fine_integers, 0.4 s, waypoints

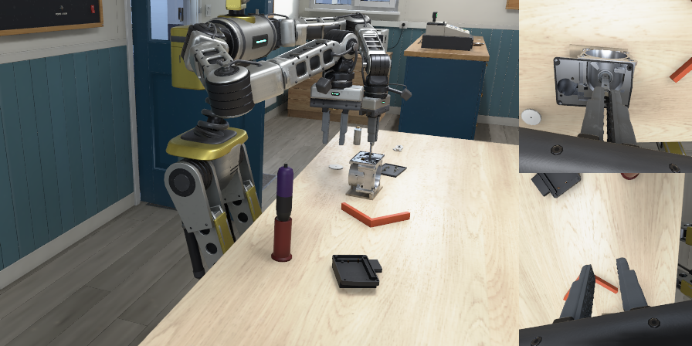R 381 -231 1018, 1 0 -100, -100 -8 -1, 26. L 417 135 935, 2 -1 -100, -24 -97 0, 6. Base. Camera 626 -1400 1338, -32 89 -33, 94 35 3
38072,-23087,101776,-23132,21244,-107,2599,41742,13535,93457,31152,-3820,368,584,0,0,0

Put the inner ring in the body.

38066,-23093,101773,-23135,21243,-105,2599,41735,13550,92416,31149,-3822,364,27,-11,0,-2
